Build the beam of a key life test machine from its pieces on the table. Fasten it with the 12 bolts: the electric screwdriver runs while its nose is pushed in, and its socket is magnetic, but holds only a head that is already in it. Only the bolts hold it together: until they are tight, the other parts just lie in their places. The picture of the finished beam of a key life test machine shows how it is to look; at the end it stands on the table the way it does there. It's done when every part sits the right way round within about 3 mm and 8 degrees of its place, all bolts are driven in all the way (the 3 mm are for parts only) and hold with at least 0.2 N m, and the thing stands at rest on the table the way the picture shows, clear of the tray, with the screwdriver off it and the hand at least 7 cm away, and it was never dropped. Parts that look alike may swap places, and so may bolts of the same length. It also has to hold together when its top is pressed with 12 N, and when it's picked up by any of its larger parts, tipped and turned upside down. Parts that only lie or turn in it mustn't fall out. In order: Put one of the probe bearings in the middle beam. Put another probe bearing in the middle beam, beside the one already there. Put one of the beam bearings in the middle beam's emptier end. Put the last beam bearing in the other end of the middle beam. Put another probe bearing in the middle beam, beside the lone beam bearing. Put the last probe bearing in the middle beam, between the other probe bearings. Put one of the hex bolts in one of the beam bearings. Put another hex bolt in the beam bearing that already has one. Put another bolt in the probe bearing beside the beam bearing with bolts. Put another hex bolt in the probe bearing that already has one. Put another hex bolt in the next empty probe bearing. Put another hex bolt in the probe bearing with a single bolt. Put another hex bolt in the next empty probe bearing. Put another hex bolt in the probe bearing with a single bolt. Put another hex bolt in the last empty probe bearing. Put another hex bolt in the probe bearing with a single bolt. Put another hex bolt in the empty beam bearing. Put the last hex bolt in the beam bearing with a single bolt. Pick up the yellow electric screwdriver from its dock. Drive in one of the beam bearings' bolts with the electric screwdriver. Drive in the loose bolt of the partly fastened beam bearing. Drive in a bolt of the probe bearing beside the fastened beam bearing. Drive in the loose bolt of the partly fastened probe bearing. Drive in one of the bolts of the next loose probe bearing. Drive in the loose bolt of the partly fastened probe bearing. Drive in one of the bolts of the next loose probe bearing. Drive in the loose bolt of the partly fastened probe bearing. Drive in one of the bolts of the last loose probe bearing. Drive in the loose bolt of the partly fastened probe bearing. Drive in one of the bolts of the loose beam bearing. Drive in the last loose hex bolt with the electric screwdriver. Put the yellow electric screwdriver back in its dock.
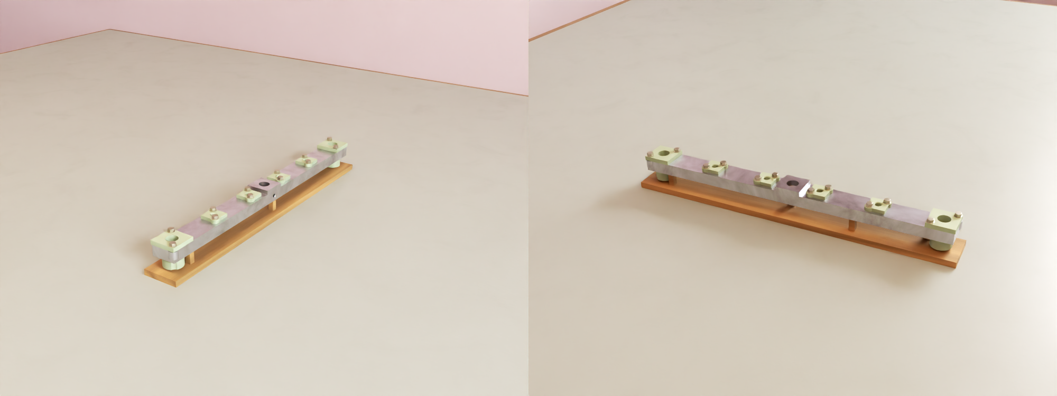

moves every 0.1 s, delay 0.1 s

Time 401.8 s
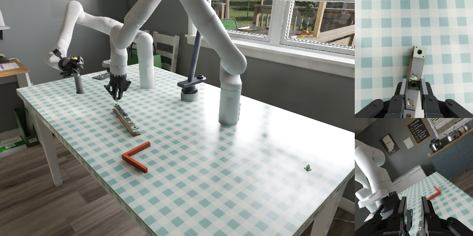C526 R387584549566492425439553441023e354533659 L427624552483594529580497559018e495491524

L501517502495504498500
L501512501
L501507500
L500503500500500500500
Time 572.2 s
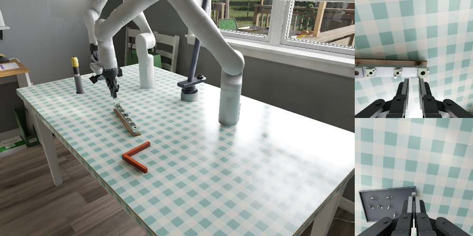C526 R370619687505600497434501425002e417478686 L421618558498597526438478576015e489496541

R514488451498507496500 L489484507515479497500
R514489450497507496500 L490485508515480496500
R514490450497507497500 L489486508516480495500
R514491451498508497500 L489487508516481494500
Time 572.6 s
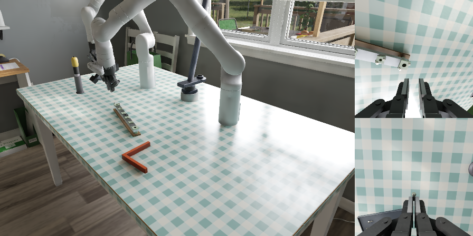C526 R376614666510599493426503433002e420475676 L417611562492589544418469548015e489496534

R514493450498508496500 L489487509516482493500
R513493449498507496500 L489487510516482492500
R513493449498507496500 L489488510517482491500
R513492450499507497500 L489489510517483491500
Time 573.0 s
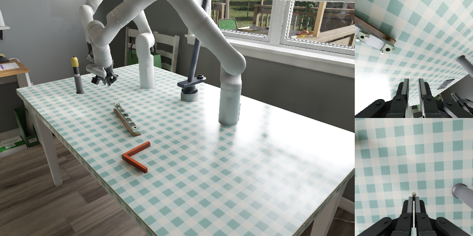C526 R382610645514599490419506442002e421474669 L412605566486578561406471516015e487498527

R513492451499508497500 L489490511518484490500
R513492450498508496500 L488491512518485489500
R514492450498507496500 L489493513518486488500
R514493450498507496500 L489493514518487488500e489514491
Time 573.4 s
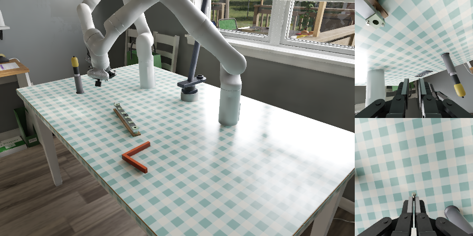C526 R388607623517598487413509451002e421473663 L407601571482564575402486488015e483503522

R514493451498507496500 L490496514517488488500
R513492452499507496500 L491499515516489489500
R512492457499506497500 L493501516513491491500
R510493465499505497500 L494503515510494493500
